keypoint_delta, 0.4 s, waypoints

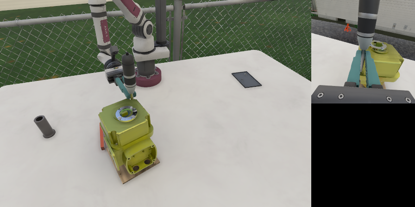R -97 354 462, 49 15 -86, -87 -4 -50, 10. Camera 561, -2 65 76, 100 4 0

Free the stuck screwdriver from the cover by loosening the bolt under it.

R500500500492499494508500504
